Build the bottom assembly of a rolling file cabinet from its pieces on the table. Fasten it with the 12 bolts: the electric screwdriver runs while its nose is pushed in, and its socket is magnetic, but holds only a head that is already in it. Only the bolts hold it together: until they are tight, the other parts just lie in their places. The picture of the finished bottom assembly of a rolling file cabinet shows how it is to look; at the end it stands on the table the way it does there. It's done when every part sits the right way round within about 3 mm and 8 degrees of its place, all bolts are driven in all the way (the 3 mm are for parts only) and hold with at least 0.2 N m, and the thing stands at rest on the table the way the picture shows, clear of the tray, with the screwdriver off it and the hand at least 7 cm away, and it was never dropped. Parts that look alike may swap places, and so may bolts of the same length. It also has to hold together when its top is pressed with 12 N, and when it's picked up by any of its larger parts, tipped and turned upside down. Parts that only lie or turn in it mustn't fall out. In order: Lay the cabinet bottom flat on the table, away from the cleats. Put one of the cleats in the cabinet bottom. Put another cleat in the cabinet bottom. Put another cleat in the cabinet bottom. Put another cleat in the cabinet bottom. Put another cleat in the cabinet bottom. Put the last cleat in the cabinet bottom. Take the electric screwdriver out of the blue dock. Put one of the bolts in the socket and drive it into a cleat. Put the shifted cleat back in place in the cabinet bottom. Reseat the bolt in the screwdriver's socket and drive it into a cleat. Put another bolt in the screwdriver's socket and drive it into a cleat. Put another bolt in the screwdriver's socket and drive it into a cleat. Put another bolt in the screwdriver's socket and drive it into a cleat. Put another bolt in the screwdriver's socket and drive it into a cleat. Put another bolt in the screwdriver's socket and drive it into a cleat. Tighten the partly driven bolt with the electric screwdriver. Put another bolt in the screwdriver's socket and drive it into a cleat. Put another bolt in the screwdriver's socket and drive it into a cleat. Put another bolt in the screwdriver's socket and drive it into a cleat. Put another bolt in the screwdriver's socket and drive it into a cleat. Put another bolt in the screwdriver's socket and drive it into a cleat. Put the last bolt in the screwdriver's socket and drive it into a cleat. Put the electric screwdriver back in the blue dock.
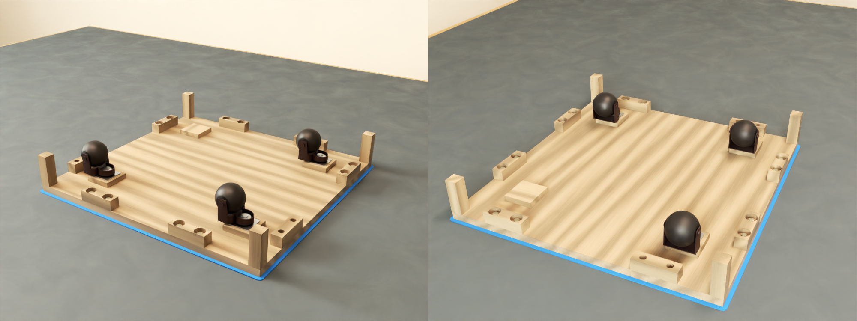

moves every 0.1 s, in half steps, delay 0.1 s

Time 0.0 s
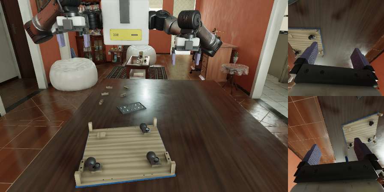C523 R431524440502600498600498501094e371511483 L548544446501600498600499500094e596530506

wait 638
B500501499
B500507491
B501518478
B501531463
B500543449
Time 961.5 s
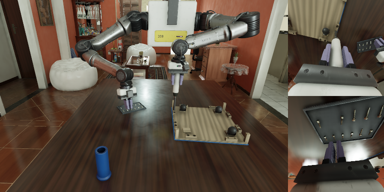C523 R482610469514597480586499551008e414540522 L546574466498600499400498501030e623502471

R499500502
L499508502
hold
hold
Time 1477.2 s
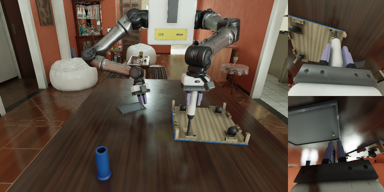C523 R502609479525589462586498551009e420551529 L552574408497600499400497500029e601509470

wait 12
R499504502505498504500 L499506502
R499508504508496507500
R499508502510496508500
R499506504511496506500 L501506503
R499506504511496506500
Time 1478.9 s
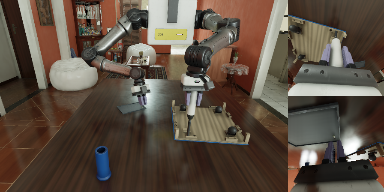C523 R502610480522592466585499553009e421551527 L552574408498600498400498500029e601509470

R499506504513496506500
R499506504512496508500
R499506504510496508500
R498508506511498506500
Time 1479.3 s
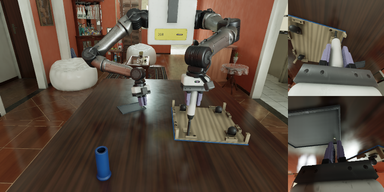C523 R502611480519595475583498555009e422551524 L552575408497600498400497500029e601509470

R499508504509498505500
R499510502505498504500 L499506502
R499508502
R498506499 L501508503
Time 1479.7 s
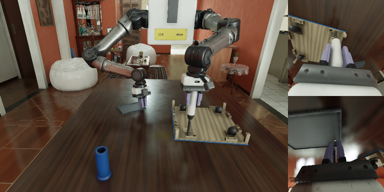C523 R501613480515597480582499557009e424551522 L552575408497600498400497500029e601509470

R493502496
R489500494
R489500494
R492498497
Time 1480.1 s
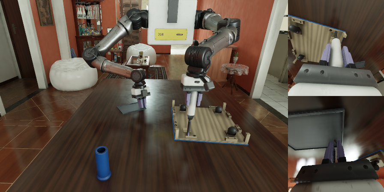C523 R500613480515597480582498557009e423550522 L552575408497600498400497500029e601509470

R496494499 L501508503
R500492500500498500500
R503492499499496497500 L502508501
R502494501495492496500 L501508503
